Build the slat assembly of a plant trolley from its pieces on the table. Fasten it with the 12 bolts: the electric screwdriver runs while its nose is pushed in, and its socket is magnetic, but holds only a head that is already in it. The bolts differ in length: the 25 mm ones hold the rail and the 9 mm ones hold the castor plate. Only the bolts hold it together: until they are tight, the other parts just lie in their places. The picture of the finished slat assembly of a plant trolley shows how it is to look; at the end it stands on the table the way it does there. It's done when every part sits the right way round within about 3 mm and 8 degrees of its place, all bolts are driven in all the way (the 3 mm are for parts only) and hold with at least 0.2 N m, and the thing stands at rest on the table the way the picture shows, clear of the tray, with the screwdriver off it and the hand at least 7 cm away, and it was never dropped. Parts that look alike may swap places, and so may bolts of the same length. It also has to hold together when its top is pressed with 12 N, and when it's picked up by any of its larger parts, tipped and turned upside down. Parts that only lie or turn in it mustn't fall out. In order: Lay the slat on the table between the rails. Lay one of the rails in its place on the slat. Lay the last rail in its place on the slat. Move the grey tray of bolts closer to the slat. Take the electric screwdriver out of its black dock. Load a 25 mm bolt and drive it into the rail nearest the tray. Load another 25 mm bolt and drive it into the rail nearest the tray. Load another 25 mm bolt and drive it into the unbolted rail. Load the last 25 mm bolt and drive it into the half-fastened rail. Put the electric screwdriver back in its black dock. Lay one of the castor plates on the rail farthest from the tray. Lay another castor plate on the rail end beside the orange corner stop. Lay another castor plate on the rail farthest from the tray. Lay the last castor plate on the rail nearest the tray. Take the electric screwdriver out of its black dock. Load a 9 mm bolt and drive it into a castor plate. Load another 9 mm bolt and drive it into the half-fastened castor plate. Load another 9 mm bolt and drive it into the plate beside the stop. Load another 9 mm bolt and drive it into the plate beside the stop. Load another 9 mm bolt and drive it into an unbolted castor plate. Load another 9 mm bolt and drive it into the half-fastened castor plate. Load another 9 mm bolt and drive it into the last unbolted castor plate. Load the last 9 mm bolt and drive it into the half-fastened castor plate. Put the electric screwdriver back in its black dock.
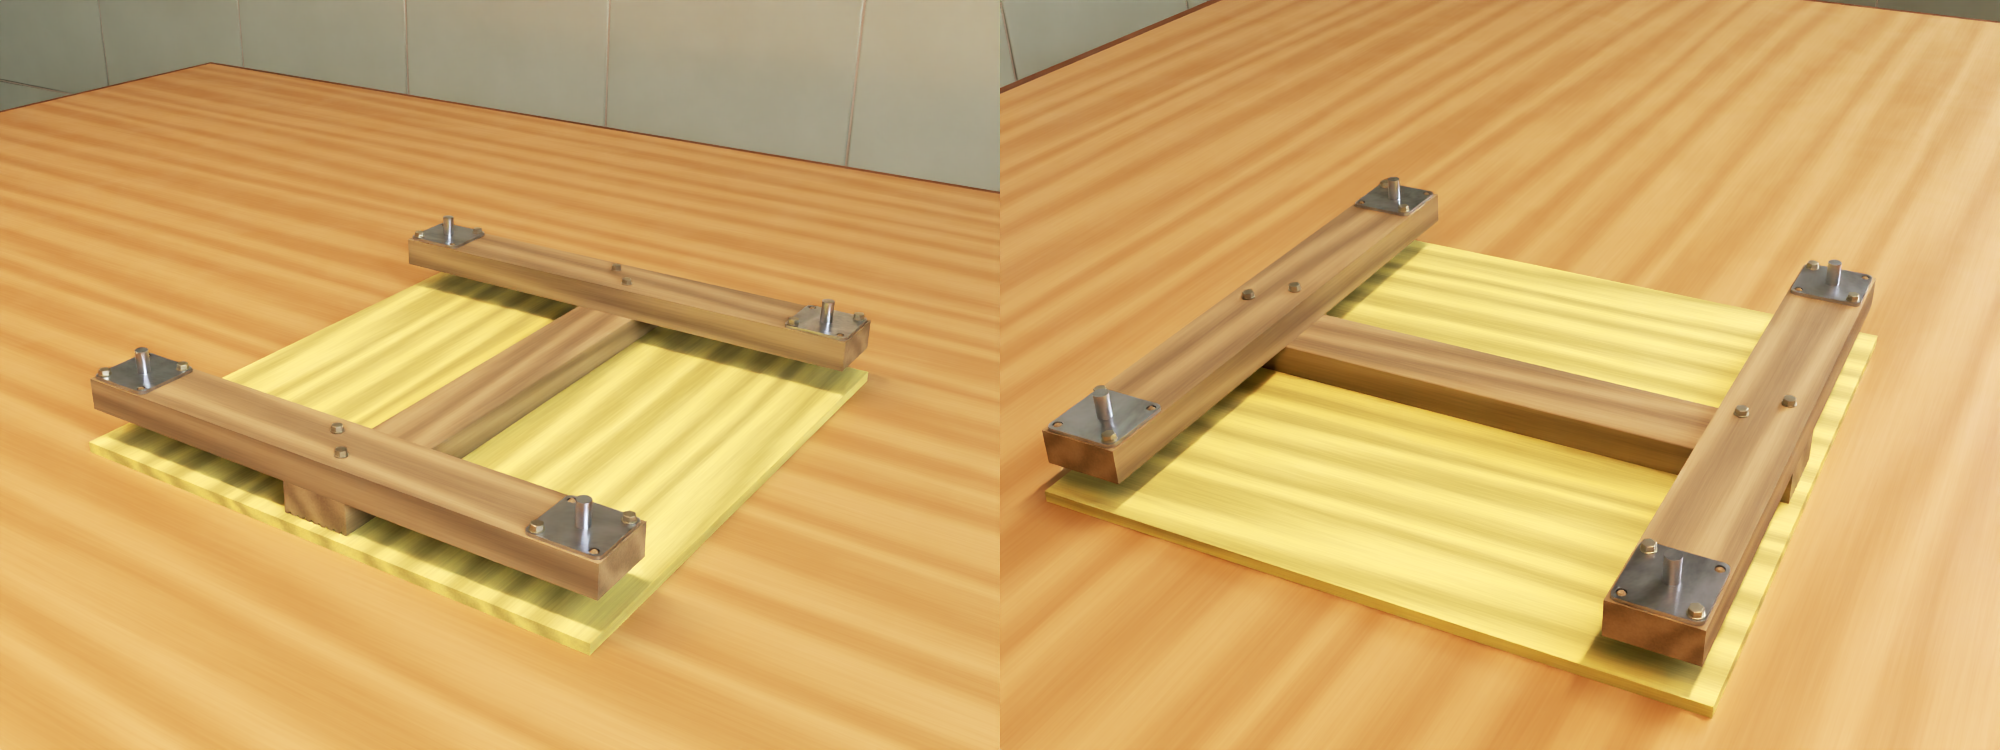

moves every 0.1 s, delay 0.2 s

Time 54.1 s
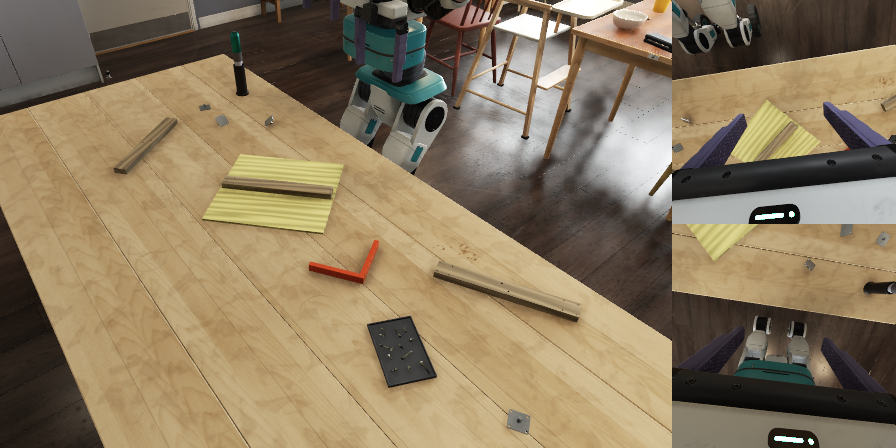C541 R489626636500600501439500579128e440589684 L527635553500600499561499421128e601570569

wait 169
L501499498500499501500
L503498495500498502500
L505497493500497503500e509502502
L506497491500496504500
L507496489500494505500e514505504
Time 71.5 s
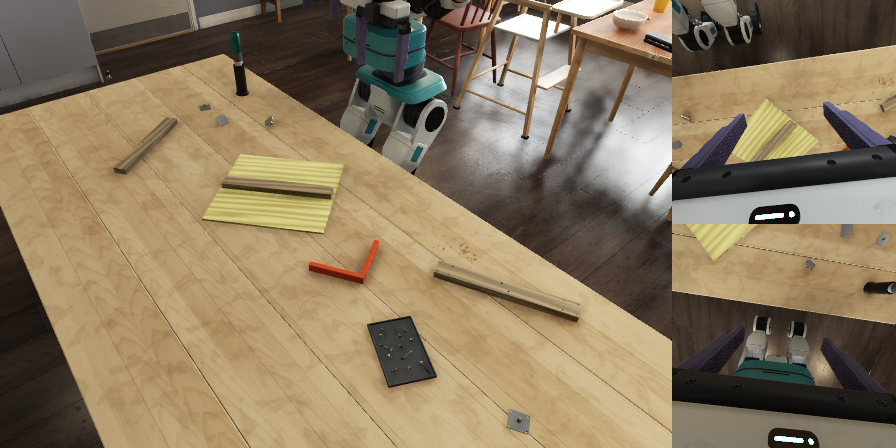C541 R489625636500600501439500579128e440589684 L528634551498600499563501422128e602570569

L508496487500493506500
L509495485500493507500e519510504
L510496484500493508500e520510505
L509497484501492509500e521514504
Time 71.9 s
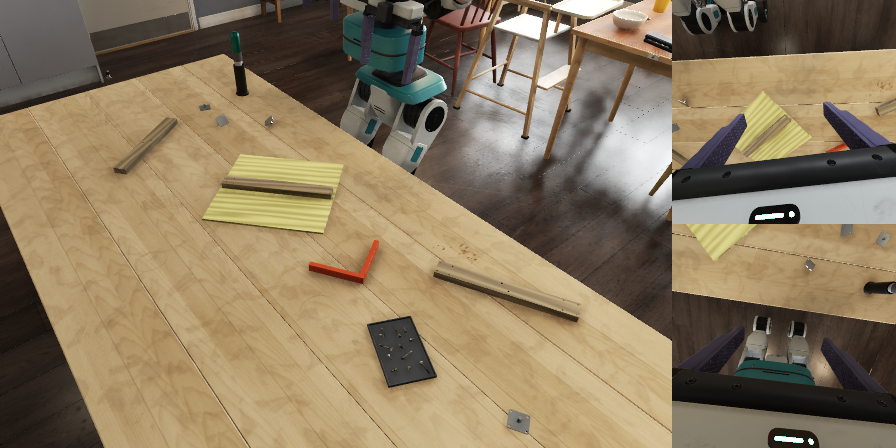C541 R489626636500600501439500579128e440589684 L532632545488599499570508430128e611574570

L509499485502492510500e520518503
L508501485502493510500e519521503
L505502485502493511500e517523501
L502503486503493511500
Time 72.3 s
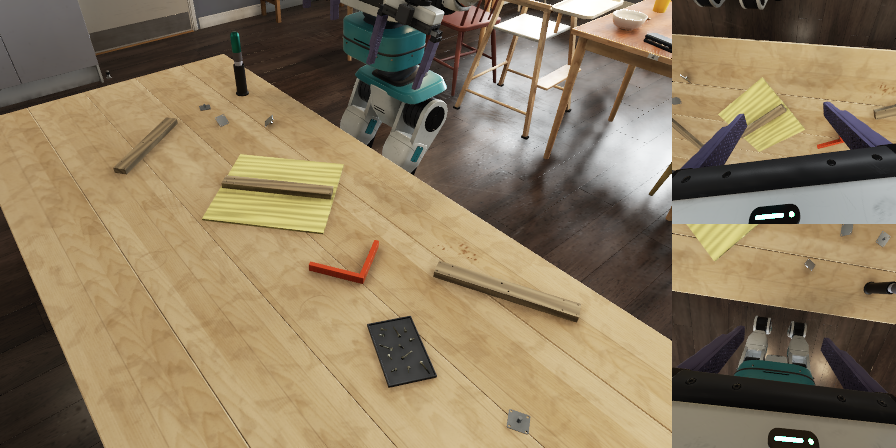C541 R489626636500600500439500579128e440589684 L536632538473596500576521438128e620582572

L498504488503495511500e512526498
L494506490503496511500
L490506492504497511500e505527496
L485505493504498511500e501529493
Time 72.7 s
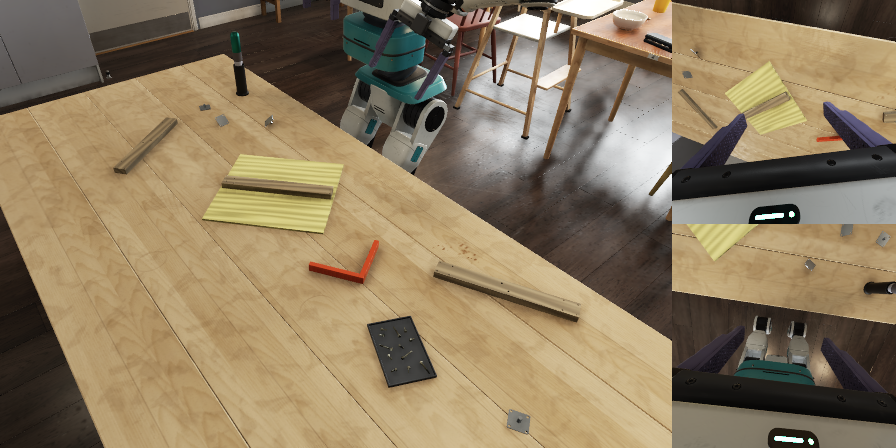C541 R489625636500600500439500579128e440589684 L536633533458591501576536446128e624591571

L480505495503499511500e497528491
L476504498503501510500e493525490
L473502500502502509500
L471499501502503508500
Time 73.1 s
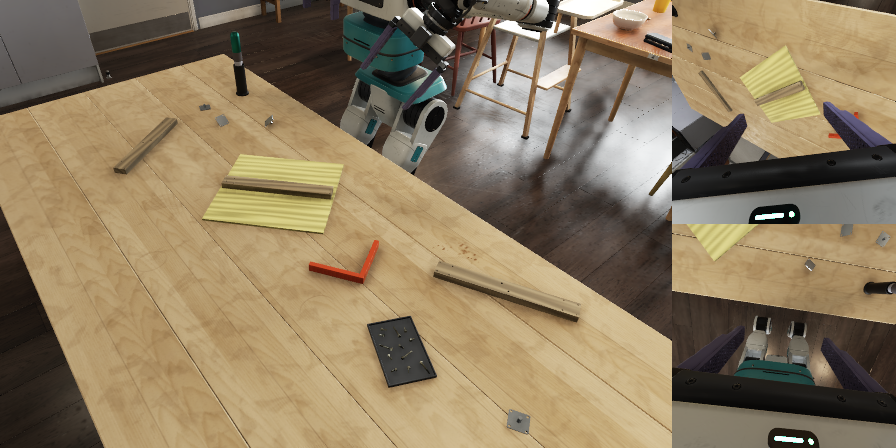C541 R489626636500600500439500579128e440589684 L527636531441581506568553450128e624606567

L469497503501504507500e484517487
L468496505500504507500e484511489
L468493506499504506500e484506490
Re501504500 L469492507499504505500e482504490
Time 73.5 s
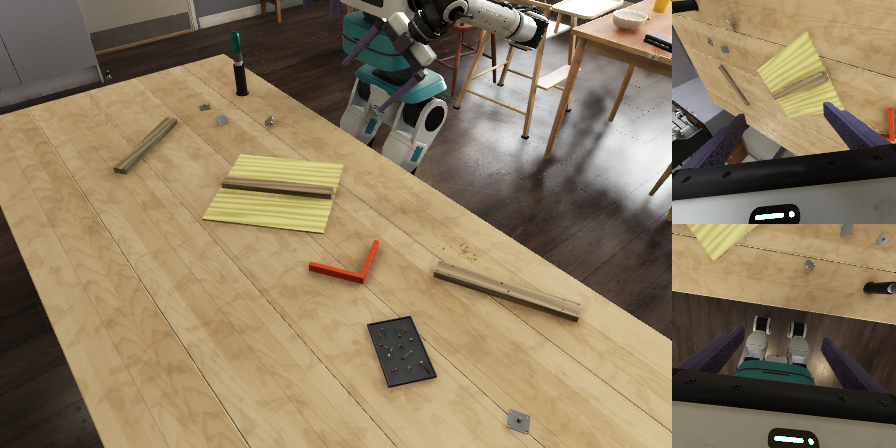C541 R489625636500600500439500579128e440588684 L513635532433573511559562447128e617614562

L471491507499504504500
L471486508498504504500e481499490
L475488508497504503500e486493493
L480492507497504503500
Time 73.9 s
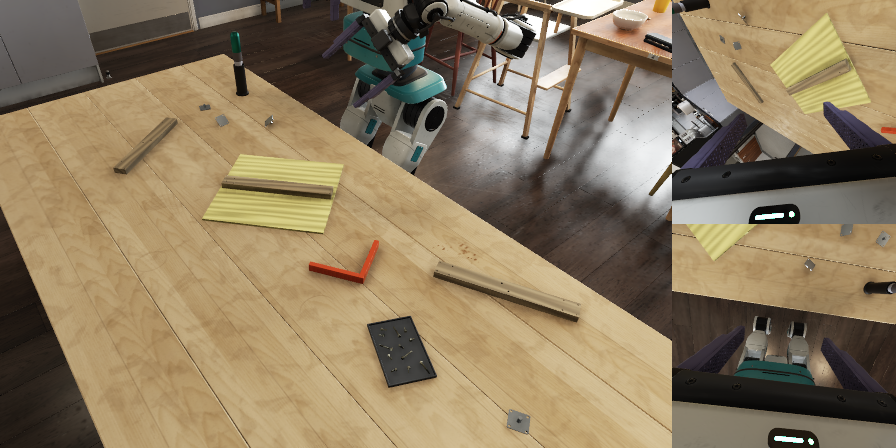C541 R489625636500600501439500579128e440588684 L500631535430569514551564443128e608615557

L483492505498503502500e489497495
Re502503501 L486493504498502502500
L489494504e494496498
Re501501500 L493496503499501501500
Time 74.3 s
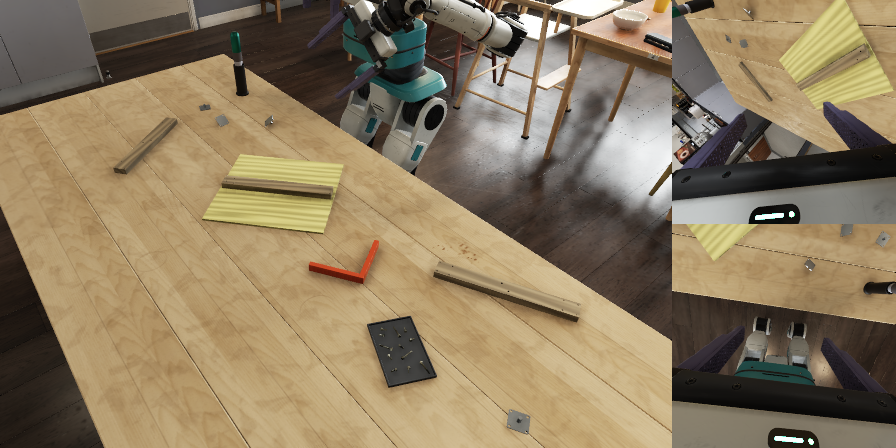C541 R489626636500600500439500579128e440588684 L492627538428568515546563438128e603615555

L496496502499501501500e500494500
Re501503500 L498500501
Le502496500
hold
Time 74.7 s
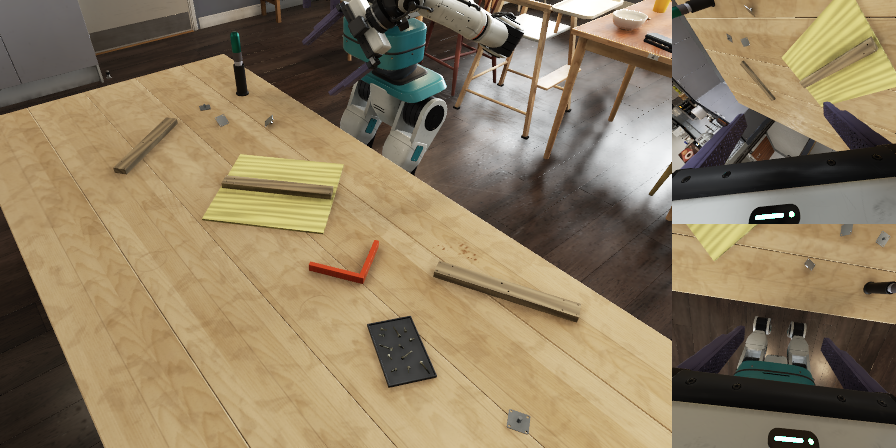C541 R489625636500600500439500579128e440588684 L490626539428567515545563437128e601614555

hold
hold
hold
hold
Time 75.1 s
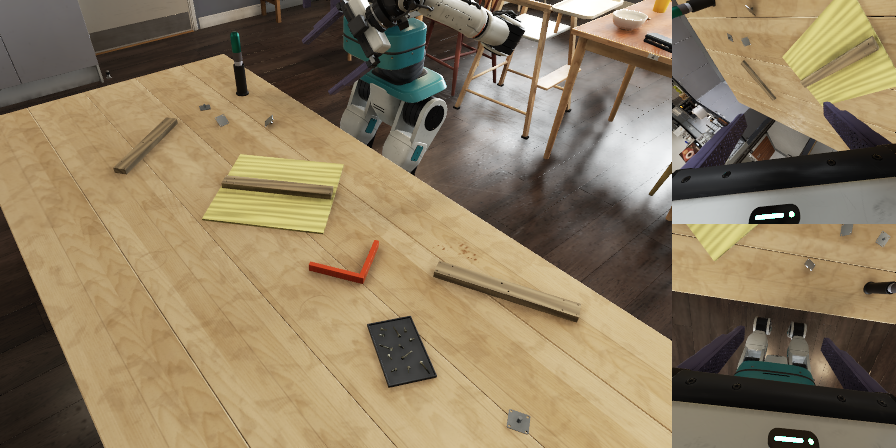C541 R489626636500600501439500579128e440588684 L490626539428567515545563437128e602613555

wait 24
B502500500
B512500500
B526500500
B534500500
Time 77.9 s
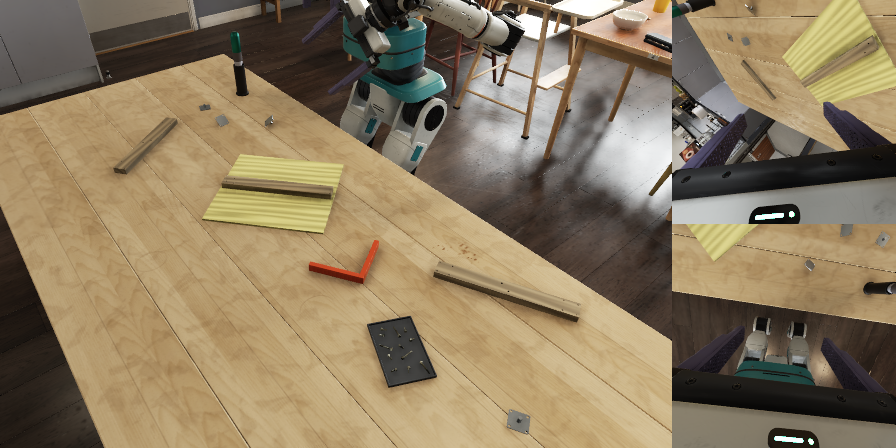C541 R488625635500600500439500579128e438588683 L489626538427567515545563437128e600613554

B531500500
B518500500
hold
hold
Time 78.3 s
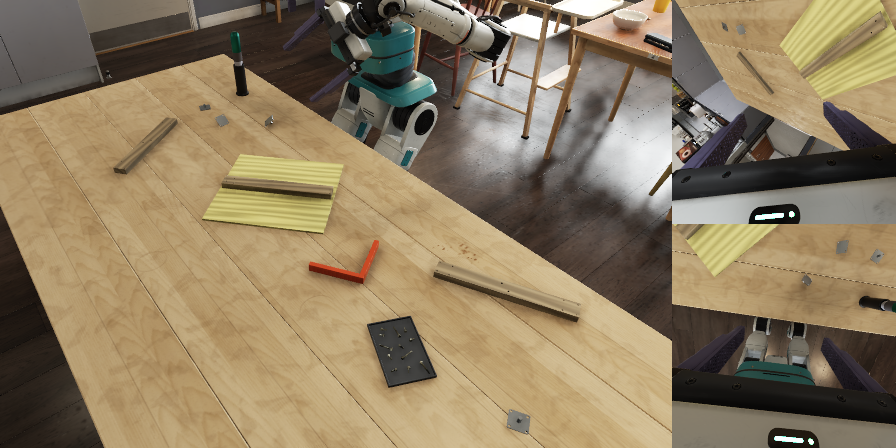C541 R477626627500600501439500579128e428588675 L478627530428568515545563437128e590613546

hold
hold
hold
hold
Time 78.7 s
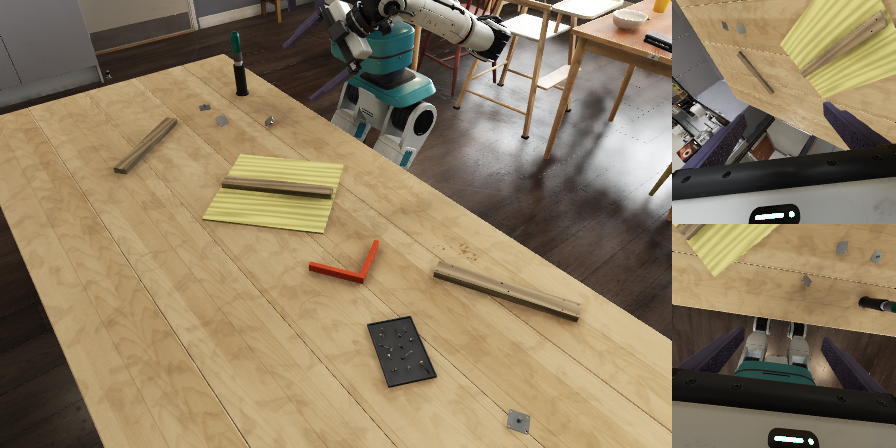C541 R478626628500600501439500579128e429588676 L479626531428567515545563437128e591613546

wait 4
R500501500 L500501500
R500505500 L500505500e500505500
R500511500 L500511500e500512500
R500518500e500518500 L500518500e500518500
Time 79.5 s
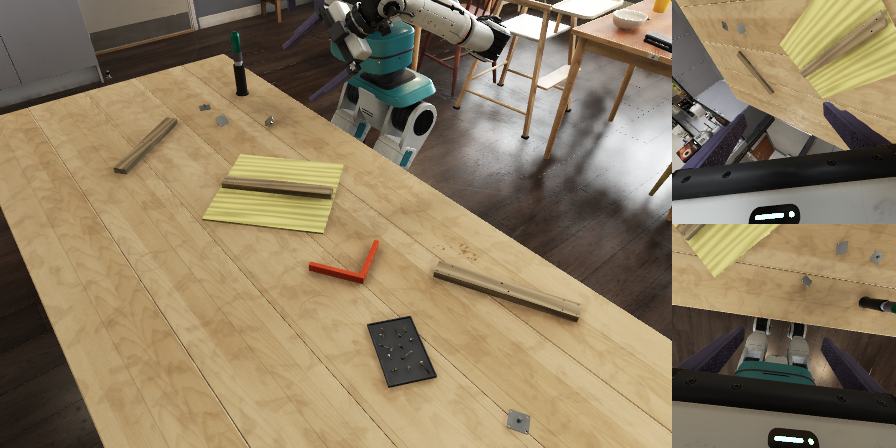C541 R478626628500600500439500579128e428589676 L479627531428567515545563437128e591614546

R500523500e500523500 L500523500e500524500
R500527500e500528500 L500527500e500528500
R500530500e501531500 L500530500e499531500
R500532500e501533501 L500532500e499533500
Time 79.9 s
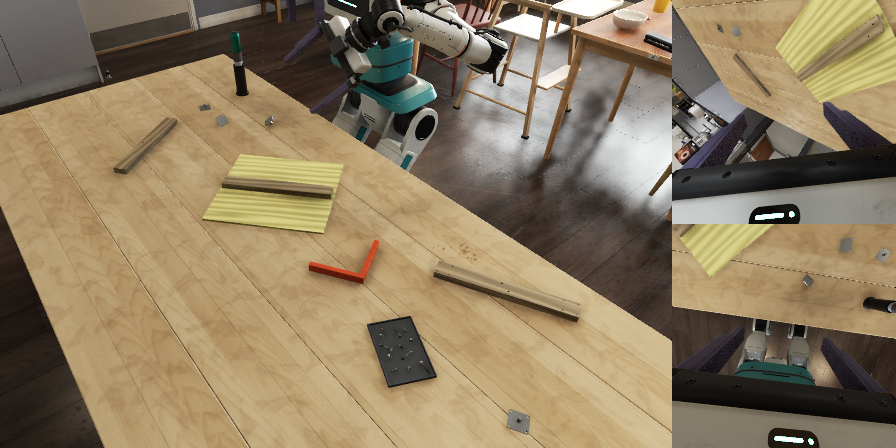C541 R478635628500600501439500579128e428596675 L479636531428567515545563437128e591620546

R500532500e502533502 L500532500e500533500
R500530500e503531502 L500530500e500530499
R500527500e504528503 L500527500e500527499
R500522500e505524503 L500522500e500523499
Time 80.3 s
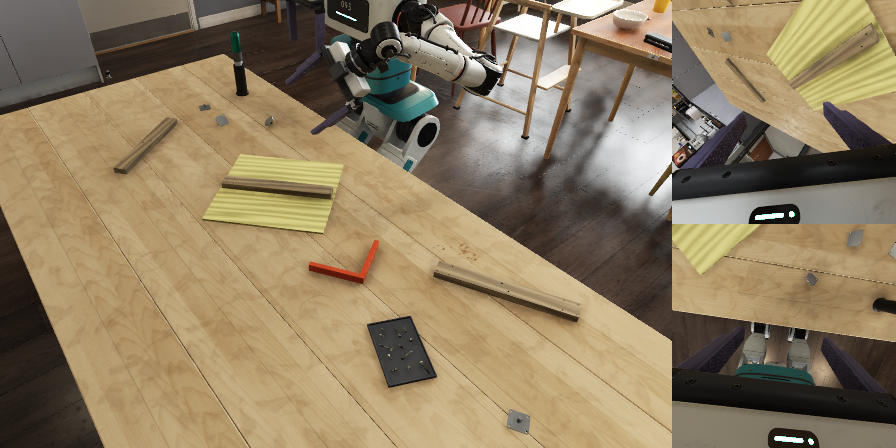C541 R478651628500600500439500579128e427613675 L479651531428567515545563437128e591638546

R500516500e505518504 L500516500e500516499
R500509500e505511504 L500509500
Le500503499
hold
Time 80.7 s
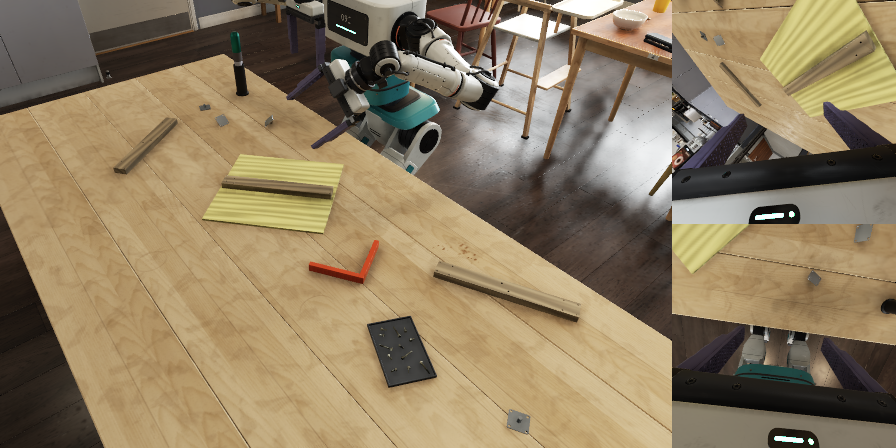C541 R478658628500600500439500579128e428620675 L479659531428567515545563437128e590647546

hold
hold
hold
hold
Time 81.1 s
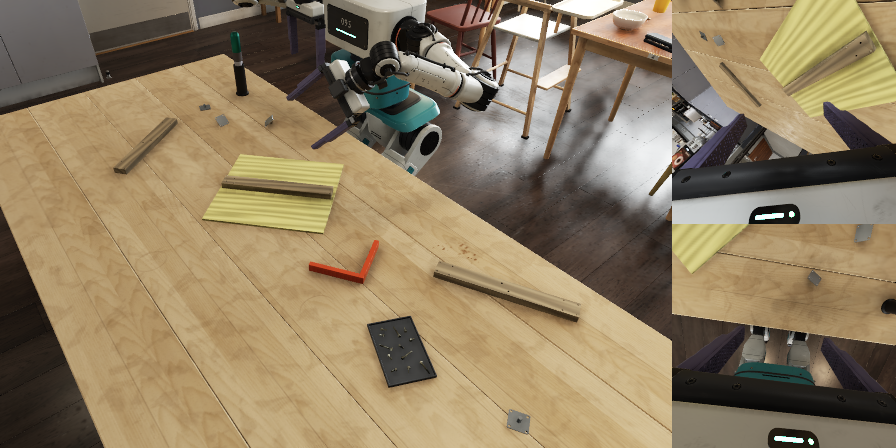C541 R478658628500600501439500579128e428620675 L479659531428567515545563437128e591645546

R500500500
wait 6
L499500499500500500460
L495499493497499501460
L491497485494497503460
L485493473489495505500
L480489462484494507460
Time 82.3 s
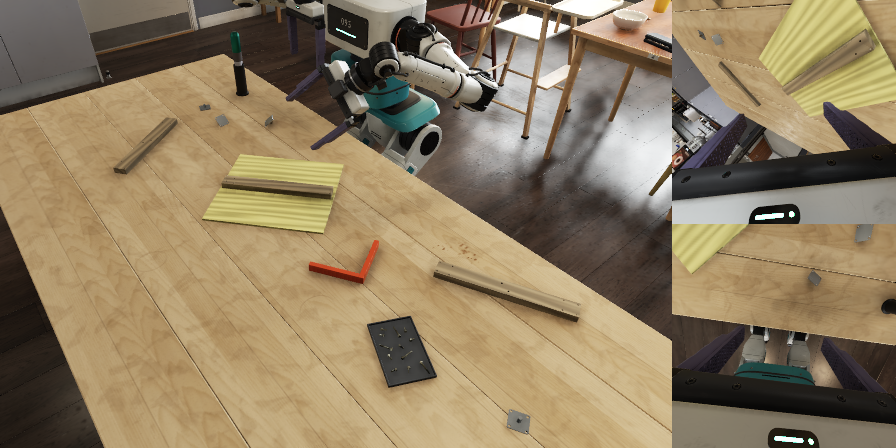C541 R478658628500600501439500579128e428620675 L478659528427567512545561435128e590646546

L478485455480493509474
L478482451476492509500
L478477451473493509500
L479473453472494510500
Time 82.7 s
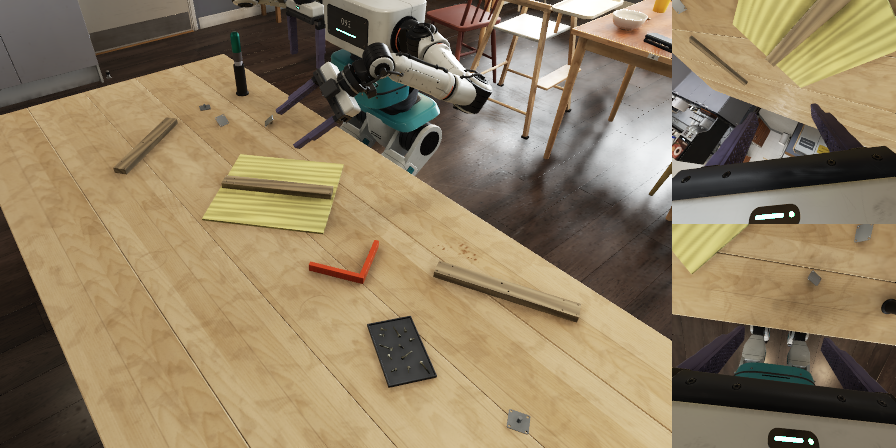C541 R478658628500600501439500579128e428620675 L469653511420558489545549425088e585647544

L479469457470495510500
L478465462467496509500e488502498
L478460471465497508500
L480456480465499508500
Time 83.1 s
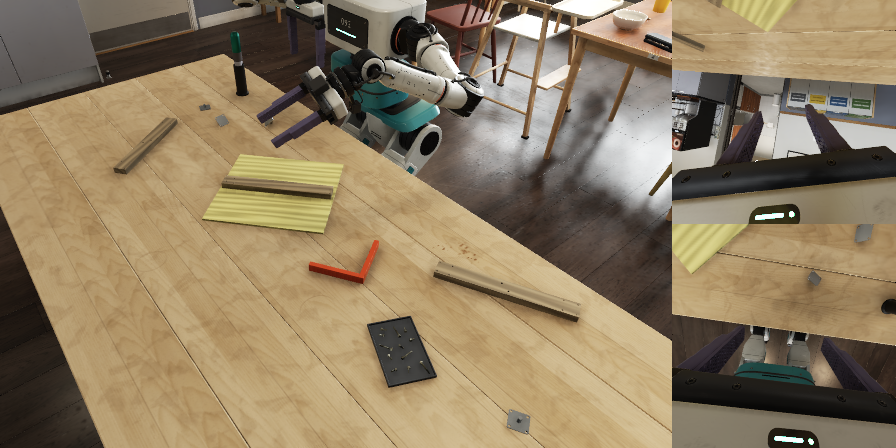C541 R478658628500600501439500579128e428620675 L460643493415539465546524415071e580648544

L480457490464500507500
L478458499464501506500
L477460509464503504500
L478463517464505503500
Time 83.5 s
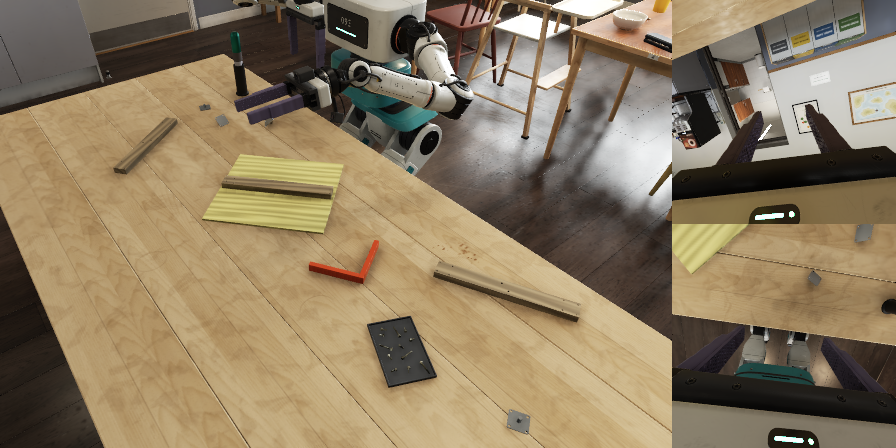C541 R478658628500600501439500579128e428620675 L451625484413506451547483414071e574649543

L478468526464506502500
L477474533465507501500
L478482540465508500500
L479490546465509499500
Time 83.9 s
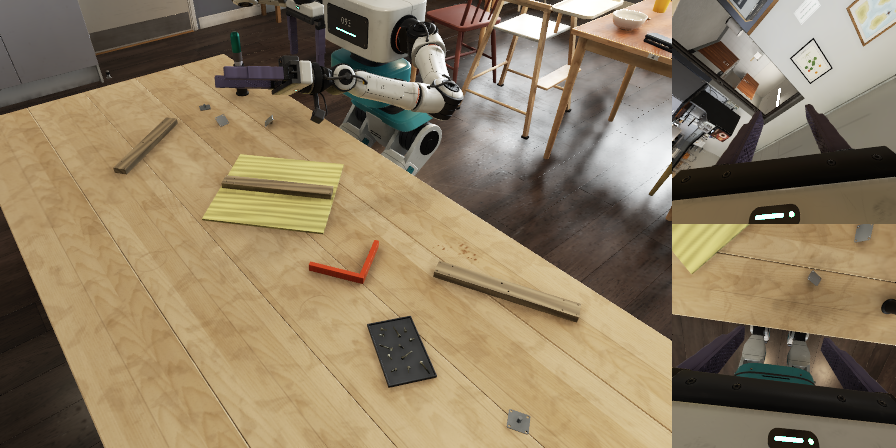C541 R478658628500600501439500579128e428620675 L441609491410477463543441432071e567649542

L479499550466509497500
L479506551467510496500
L479513550468512495500
L481520548469512494500
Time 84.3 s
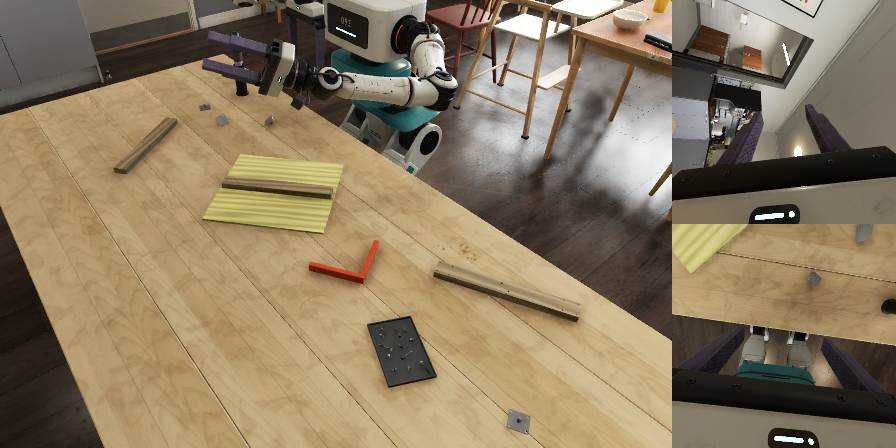C541 R478658628500600501439500579128e428620675 L430604514406466495534410473071e562641542

L484527547470512493500
L488532544470512492500
L492539540471512490500
L495544535472512489500
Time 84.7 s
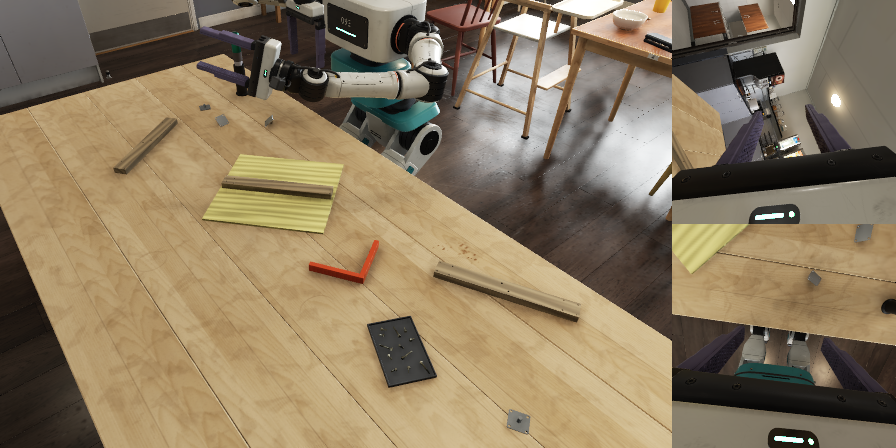C541 R478658628500600501439500579128e428620675 L422614536406480526524404513071e556635543

L499548530473513489500
L503552526473513488500
L507555520474513487500
L510557515475513485500e486485506
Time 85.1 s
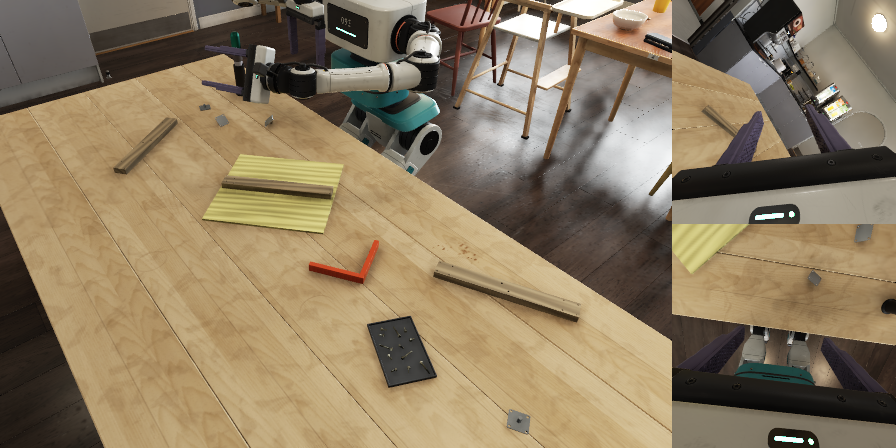C541 R478658628500600501439500579128e428620675 L421634550412511546516415550071e551630544

L512557508475512484500
L515555500475512483500
L520554492476512482500
L524553486476512481500
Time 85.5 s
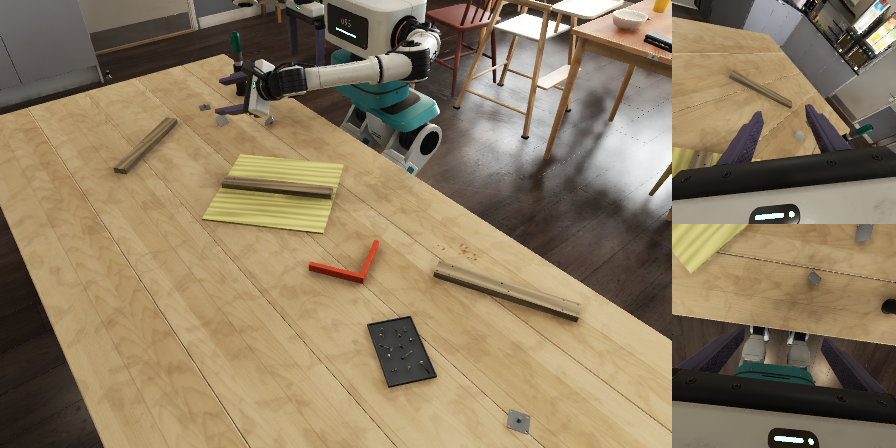C541 R478658628500600501439500579128e428620675 L425659556428548550512438577071e544624547

L528547481476511479500e480484512
L532540476476510478500
L537532469477509477500e483491511
L540528465478507477500e485498508
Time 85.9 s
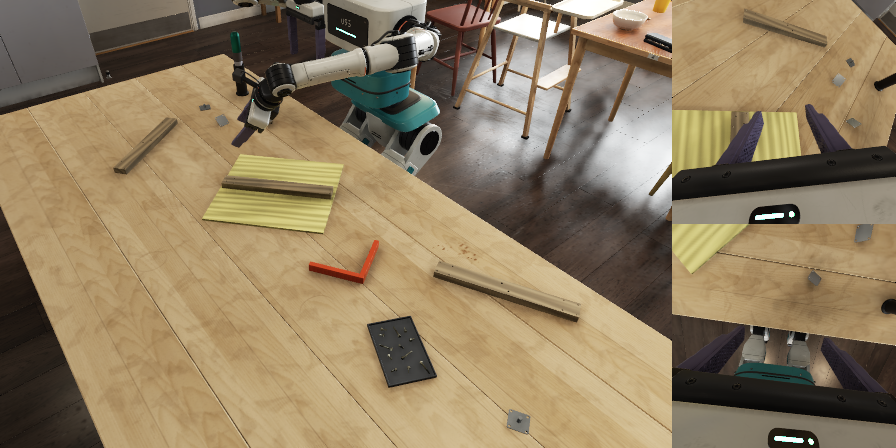C541 R478658628500600501439500579128e428620675 L437681549455582536512466593071e536618551

L539523466481506478500e488502505
L535518471484504481500e490505503
L525516480488503486500
L516515489493502491500
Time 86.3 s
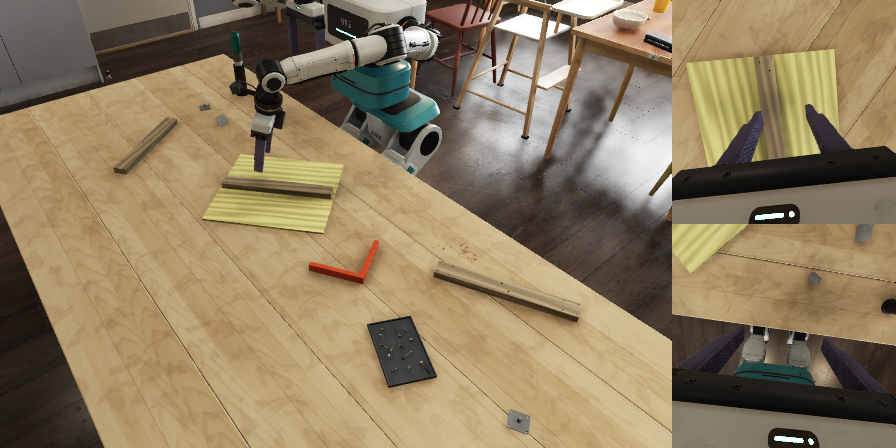C541 R478658628500600501439500579128e428620675 L453693534488599510516492598071e531619554

L508511496497500496500
L502509500
L500505501500500500500
hold
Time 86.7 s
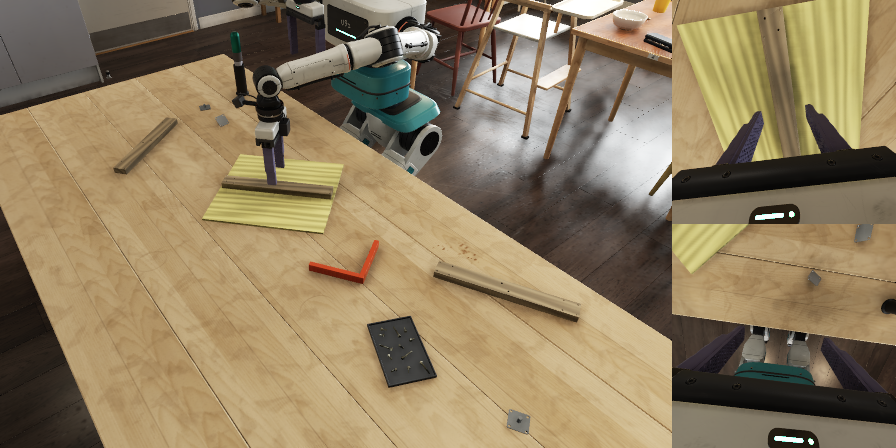C541 R478658628500600501439500579128e428621675 L460699529500600500517500599071e530620554

hold
hold
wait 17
L500502500
L499509501
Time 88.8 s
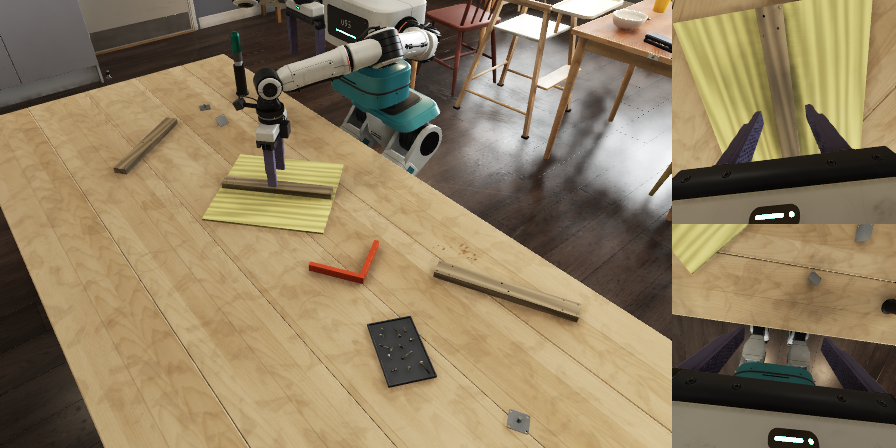C541 R478658628500600501439500579128e428621675 L460699529500600500517500598071e530620554

L499517502
L499520501
L499518500
L499513500e500512497
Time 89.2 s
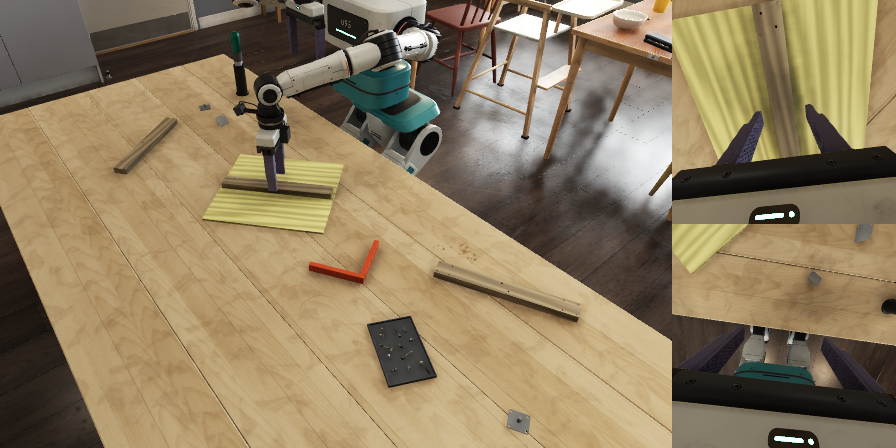C541 R478658628500600501439500579128e428621675 L459706530500600501517499598071e529623553

L499508500
L500504499
hold
hold
